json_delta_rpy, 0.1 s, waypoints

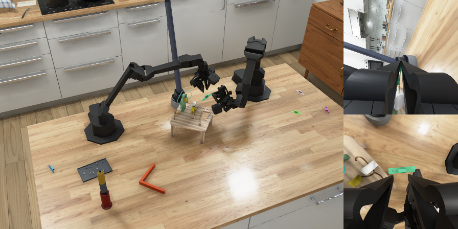R 158 82 185, -2 21 -98, -30 93 21, 25. L 155 133 138, -93 -28 -24, 18 24 -95, 0. Camera 1589 -671 1310, -73 28 -63, 37 93 -1

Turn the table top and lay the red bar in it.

{"right": {"position": {"x": 0.0, "y": -0.6, "z": 0.6}, "rotation": {"roll": -0.1, "pitch": 0.0, "yaw": -0.1}, "grip": 0.38}, "left": {"position": {"x": -0.8, "y": -5.4, "z": 12.2}, "rotation": {"roll": 1.3, "pitch": 1.3, "yaw": 0.1}}}
